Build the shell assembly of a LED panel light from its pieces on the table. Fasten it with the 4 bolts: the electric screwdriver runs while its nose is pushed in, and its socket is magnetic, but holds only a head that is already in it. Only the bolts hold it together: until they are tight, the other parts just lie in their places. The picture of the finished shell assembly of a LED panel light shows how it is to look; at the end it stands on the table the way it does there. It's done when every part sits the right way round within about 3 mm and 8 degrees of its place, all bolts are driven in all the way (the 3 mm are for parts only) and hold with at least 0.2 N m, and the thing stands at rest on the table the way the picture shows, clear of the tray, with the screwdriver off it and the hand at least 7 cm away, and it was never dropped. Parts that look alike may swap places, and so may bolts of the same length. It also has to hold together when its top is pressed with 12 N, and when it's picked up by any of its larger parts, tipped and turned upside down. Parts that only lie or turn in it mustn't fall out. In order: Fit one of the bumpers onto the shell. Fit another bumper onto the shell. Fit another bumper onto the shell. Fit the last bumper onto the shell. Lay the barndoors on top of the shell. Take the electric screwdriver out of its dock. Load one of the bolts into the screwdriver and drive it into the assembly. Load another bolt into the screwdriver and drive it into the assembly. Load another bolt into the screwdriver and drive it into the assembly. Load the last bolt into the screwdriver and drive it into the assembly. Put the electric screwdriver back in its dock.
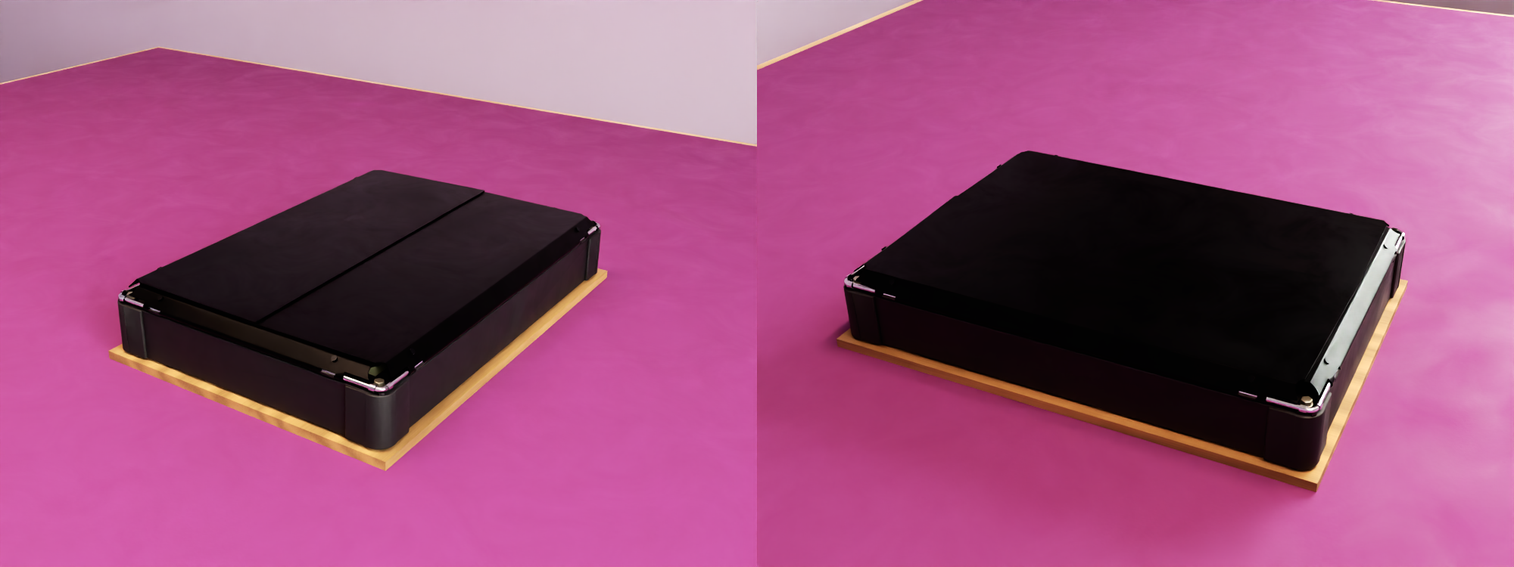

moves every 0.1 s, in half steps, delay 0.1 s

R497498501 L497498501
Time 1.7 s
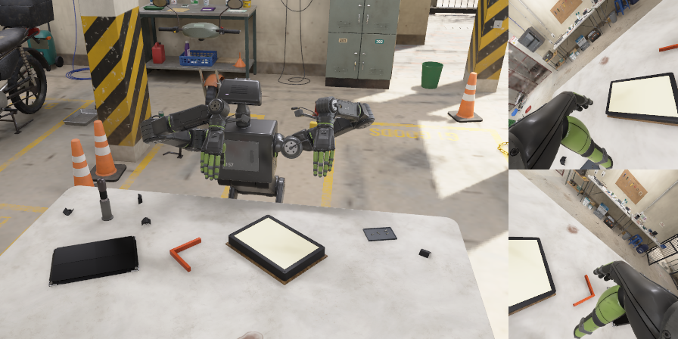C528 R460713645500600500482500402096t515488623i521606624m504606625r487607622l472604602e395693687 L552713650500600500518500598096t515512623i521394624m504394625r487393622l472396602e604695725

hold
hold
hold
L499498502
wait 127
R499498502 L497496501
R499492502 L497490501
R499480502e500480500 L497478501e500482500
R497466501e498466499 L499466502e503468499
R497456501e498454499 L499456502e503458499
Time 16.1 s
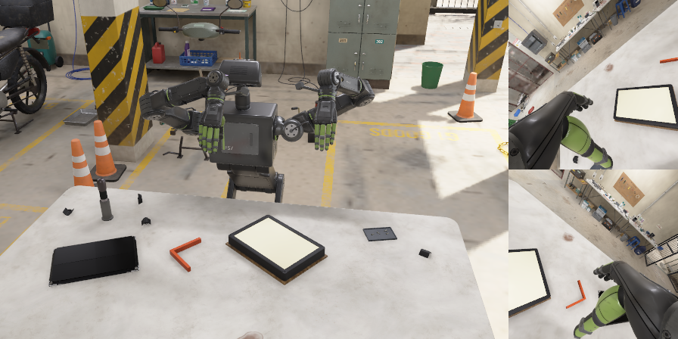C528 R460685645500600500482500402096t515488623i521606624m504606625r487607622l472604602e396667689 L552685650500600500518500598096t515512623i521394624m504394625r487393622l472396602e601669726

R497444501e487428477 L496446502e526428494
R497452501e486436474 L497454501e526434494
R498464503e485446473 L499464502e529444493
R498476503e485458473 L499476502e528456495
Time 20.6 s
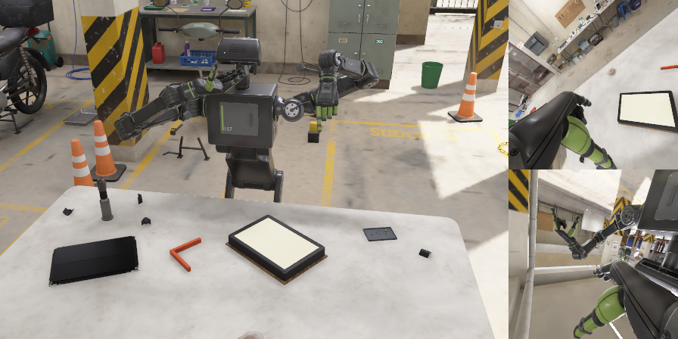C528 R469626659558424471575536556096t515488623i521606624m504606625r487607622l472604602e369693694 L552670650500600500518500598072t515512623i516395624m506457575r490460566l479461560e604652725

R374528390619506443500
R372558396611512447500
R375582407603516452500
R379600425596520459500e471532560
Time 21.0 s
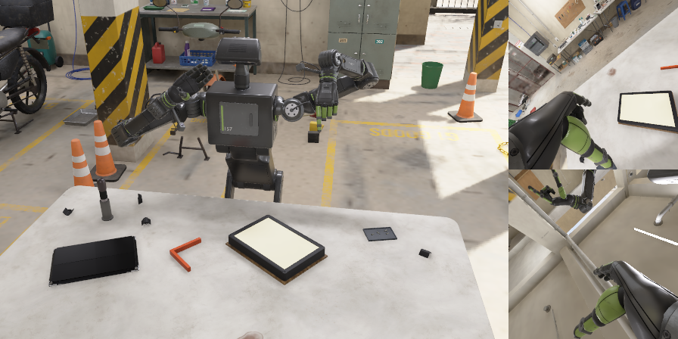C528 R442632633530459414575454548096t515488623i521606624m504606625r487607622l472604602e362703704 L551670650500600500518500598072t515512623i516395624m506457575r490460566l479461560e604652725

R386614447589524469500
R398626469585524475500e477522559
R407628490580524479500e482522555
R420626511575520486500e482512555
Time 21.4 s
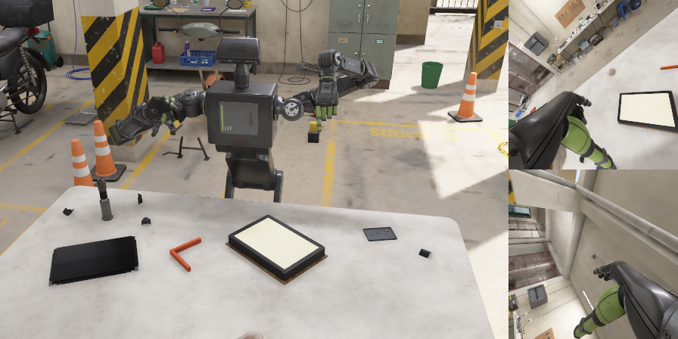C528 R417659620511519402561421491096t515488623i521606624m504606625r487607622l472604602e356708717 L551670650500600500518500598072t515512623i516395624m506457575r490460566l479461560e604652725

R432622529571518488500e480502554
R442616543569516491500e483500549
R450604555565514494500e486496546
R460594565561510496500e488492543
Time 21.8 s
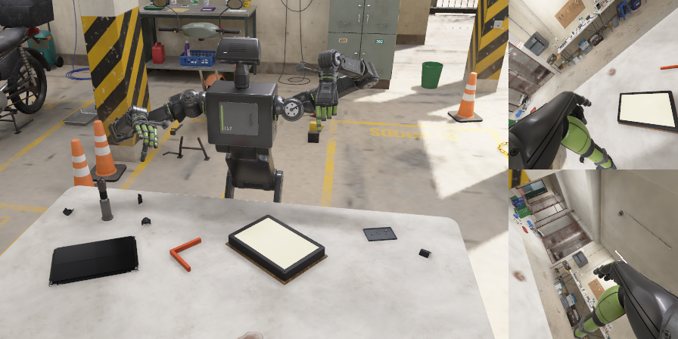C528 R402688626503566425549434443096t515488623i521606624m504606625r487607622l472604602e352710729 L551670650500600500518500598072t515512623i516395624m506457575r490460566l479461560e604652725

R469584571557508498500e490490539
R473570571552506499500e492488533
R479558570549504499500e492488529
R483550568543502500500e494490523
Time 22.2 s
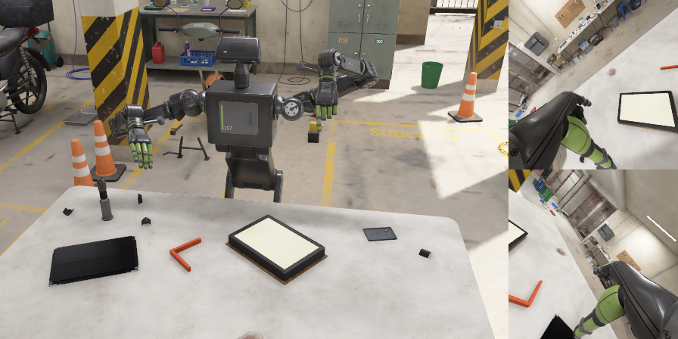C528 R394707642502591459543462418096t515488623i521606624m504606625r487607622l472604602e349708739 L551670650500600500518500598072t515512623i516395624m506457575r490460566l479461560e604652725

R486538563538502502500
R489532558533502501500e496492517
R492520548528500502500
R495516540523500501500
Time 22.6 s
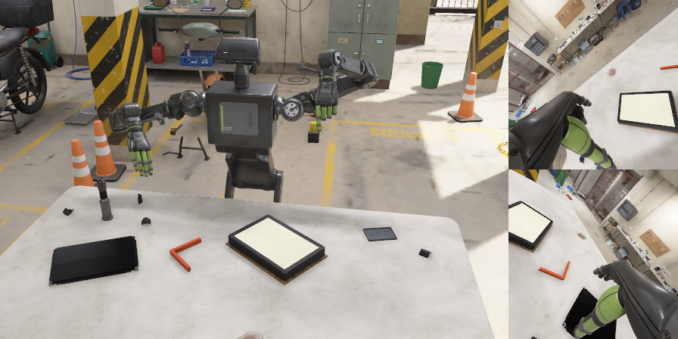C528 R391717656501599486542487410096t515488623i521606624m504606625r487607622l472604602e348706744 L551670650500600500518500598072t515512623i516395624m506457575r490460566l479461560e604652725

R496510531516500501500e499494509
R498508521510500500500
R499504509
hold
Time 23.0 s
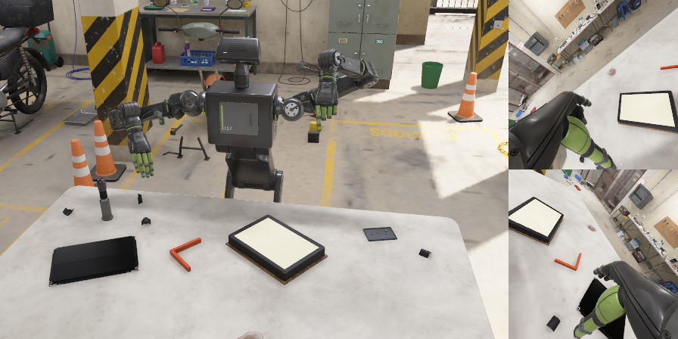C528 R390720664500600499542499409096t515488623i521606624m504606625r487607622l472604602e348704746 L551670650500600500518500598072t515512623i516395624m506457575r490460566l479461560e604652725

R500498500502500501500
hold
hold
hold
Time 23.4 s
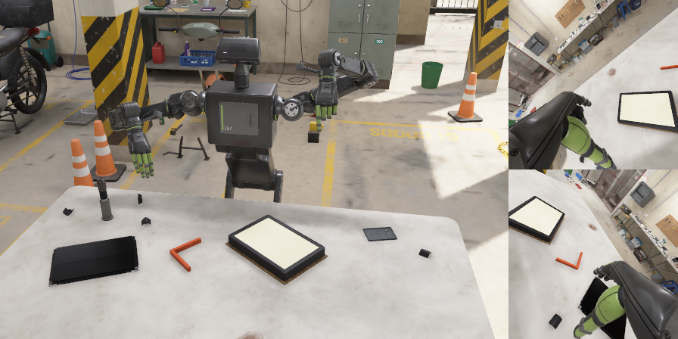C528 R390720664500600500542500409096t515488623i521606624m504606625r487607622l472604602e348704745 L551670650500600500518500598072t515512623i516395624m506457575r490460566l479461560e604652725

Ri499500500m500495500r500499500
Ri497500500m500471496r500482501l500494503
Ri496500500m501447477r501452490l503467507
Ri496500500m502449460r502439461l507441489
Ri497500500m502471457r502459450l507445459
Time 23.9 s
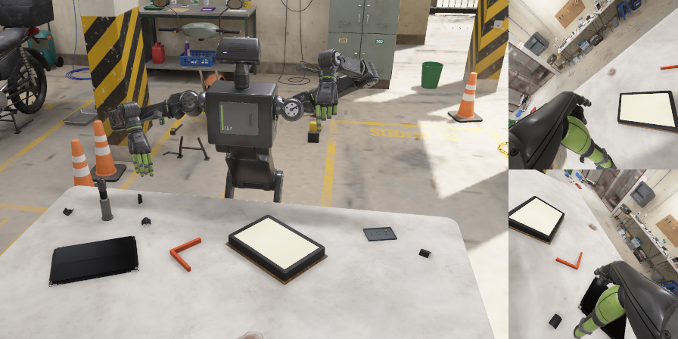C528 R390720664500600500542500409086t515488623i518606624m504572618r488582621l473592608e348704745 L551670650500600500518500598072t515512623i516395624m506457575r490460566l479461560e604652725

Rm501491473r501485464l502473455
Rm500499490r501498482l500496472
Rm500500497l501501493
Rr500500495l501500498
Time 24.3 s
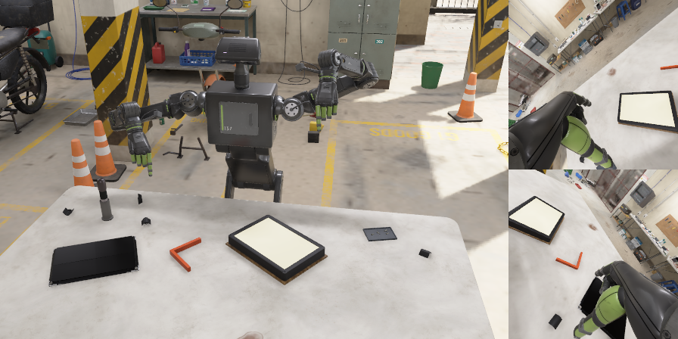C528 R390720664500600500542500409071t515488623i515604624m506544575r490540571l478539563e348704745 L551670650500600500518500598072t515512623i516395624m506457575r490460566l479461560e604652725

Rr500500498l501500498
hold
hold
hold
Rl500501499
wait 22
R499500502t500504501i500495501
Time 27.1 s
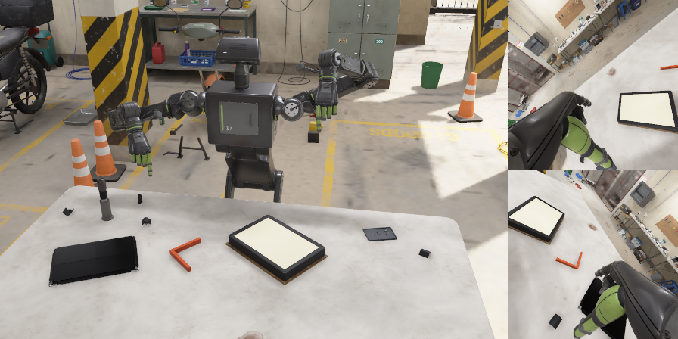C528 R390720664500600500542500409071t515488623i515604624m506544574r490540566l479539559e348704745 L551670650500600500518500598072t515512623i516395624m506457575r490460566l479461560e604652725

R497508505500496500500t500512501i500488501
R493518510500494500500t500513501i500488500
R488530518498490499500t500511498i500492498
R486540524498488499500t500510493i500491487e492428565
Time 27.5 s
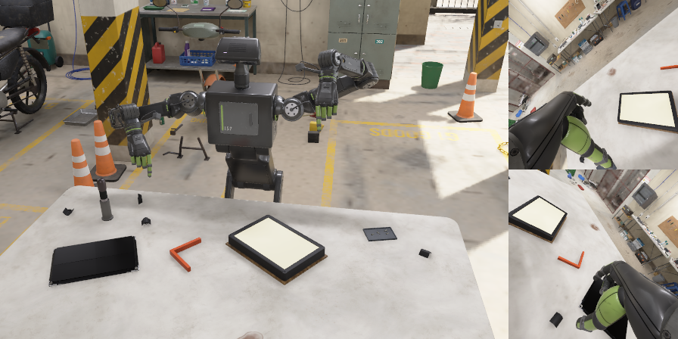C528 R389723665500600500545500411052t515500624i515590625m506544574r490540566l479539559e347703748 L551670650500600500518500598072t515512623i516395624m506457575r490460566l479461560e604652725

R485546526500486500500t500512485i500488482e498366564
R480556533500482500500t501510485i501490486
R474566535500478500500t501511490i501491494
R468580536500478500500t501512496i501490499
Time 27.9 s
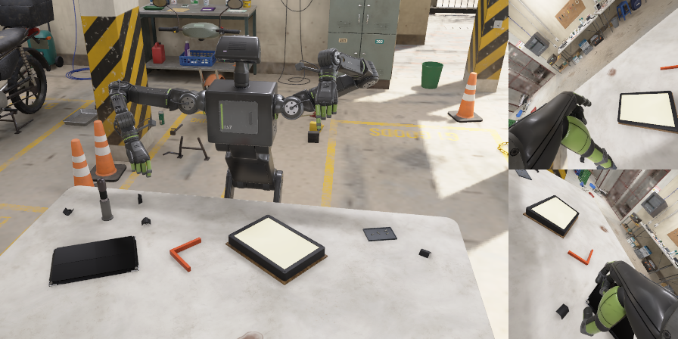C528 R385734672500600500556500417030t516515609i516576608m506544574r490540566l479539559e347679761 L551669650500600500518500598072t515512623i516395624m506457575r490460566l479461560e604651725

R467578533498476499500i502489500
R467578538498476499500t501509499i501495500
R469578542500476500500i501495500
R472578544500476500500t500504500i500496500
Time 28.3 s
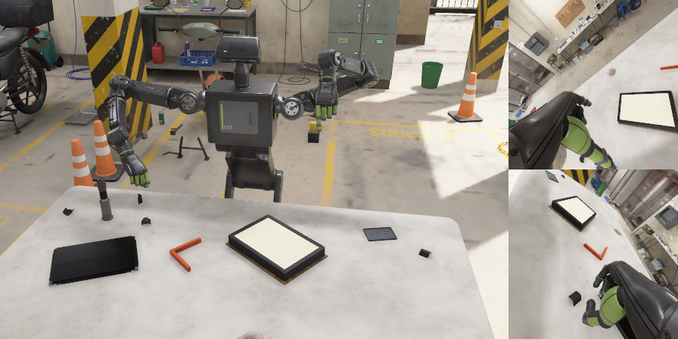C528 R378752680501600500569499428012t517528607i518566608m506544574r490540566l479539559e348675763 L551670650500600500518500598072t515512623i516395624m506457575r490460566l479461560e604651725

R477578545500476500500t499496499i500497499
R477572540499476502500t500505497i501490495m500500497r500501498l500500498
R477562533499480502500t502514493i503483491r500500497
R483546525502484501500t502518492i503483490m500500497r500500497l501500497
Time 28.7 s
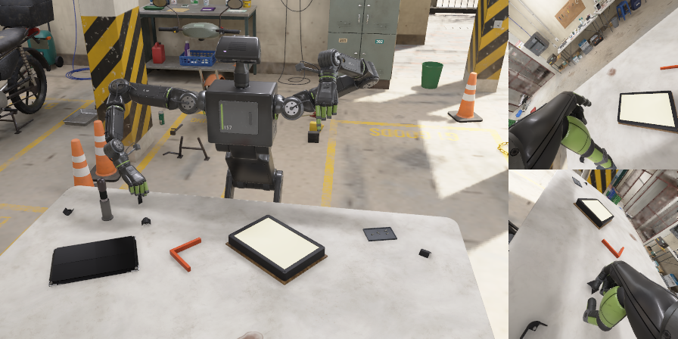C528 R373768689501600499580499441004t517531605i519557605m506544572r490540565l479539558e348679763 L551670650500600500518500598072t515512623i516395624m506457575r490460566l479461560e604651725

R490530515502490501500t502511496i501493497m500500497r500500497
R495514507t499494505i497511506m500500503r500500502l500500502
R499502502500498500500r500501503l500500502
R502498501t499493503
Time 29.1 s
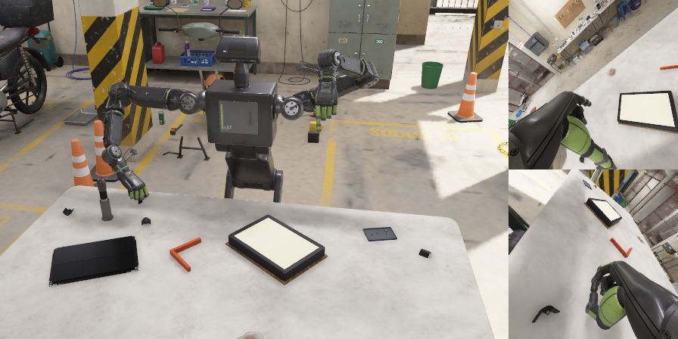C528 R370774692500600500584499446000t518537604i521556606m506544572r490540564l479539558e347682762 L551670650500600500518500598072t515512623i516395624m506457575r490460566l479461560e604651725

Rt500497501i498503501r500500502l500500501
hold
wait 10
R498500503
R495500511
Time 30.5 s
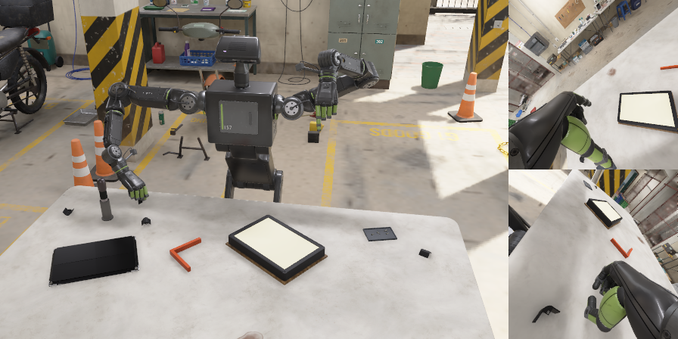C528 R371774692501600500584499446005t518532606i518561608m506544574r490540566l479539559e347682762 L551670650500600500518500598072t515512623i516395624m506457575r490460566l479461560e604651725

R491504523500502500500
R490510536500504500500
R487514544
R486516546500504500500
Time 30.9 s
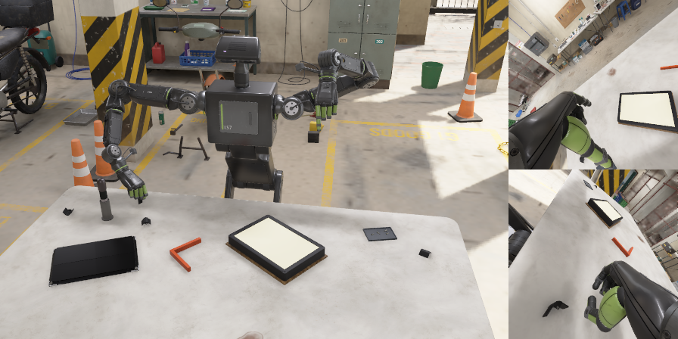C528 R369775696501600500583499445005t518532606i518561608m506544574r490540566l479539559e348679764 L551670650500600500518500598072t515512623i516395624m506457575r490460566l479461560e604651725

R487518540
R491522530
R495522518
R499522509502500501500
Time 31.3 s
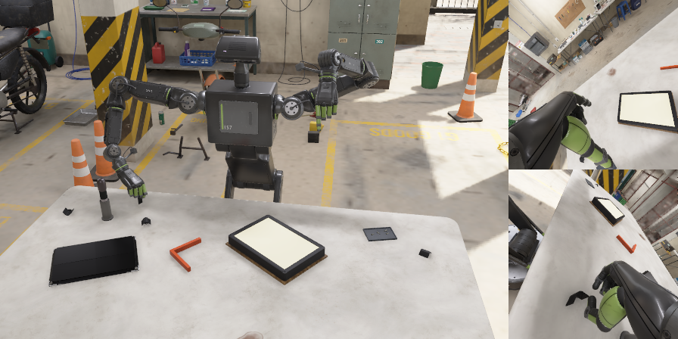C528 R366780705501600500582499443005t518532606i518561608m506544574r490540566l479539559e348676765 L551670650500600500518500598072t515512623i516395624m506457575r490460566l479461560e604651725

R500516500
R501510498
hold
R502500501
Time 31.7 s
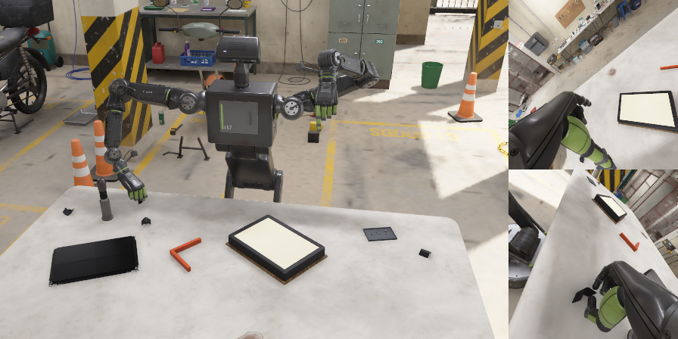C528 R366783706500600500582500443005t518532606i518561608m506544574r490540566l479539559e348678765 L551670650500600500518500598072t515512623i516395624m506457575r490460566l479461560e604651725

Rt500503500i500498500
Rt500503499i500497499m500500499r500500499
Rt501505498i501495498m500500497r500500497l500500498
Rt501505498i501495498m500500497l501500497
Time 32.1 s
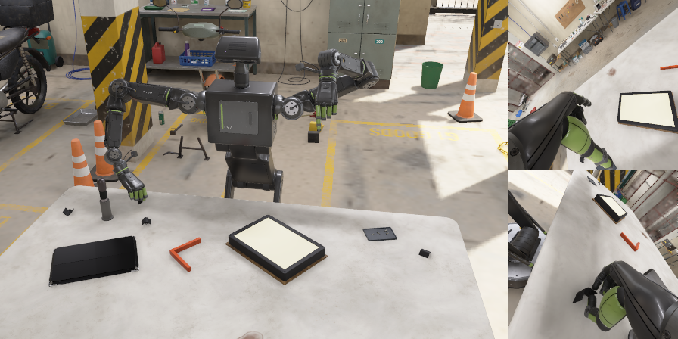C528 R366784706500600500582500443002t518534606i518560608m506544574r490540566l479539559e348678765 L551670650500600500518500598072t515512623i516395624m506457575r490460566l479461560e604651725

Rm500500497r500500497
Ri500498499m500500497r500500497l501501498
Ri500499500m500500497r500500497l500500498
Rt499502500i500498500m500500497r500500497l500500498
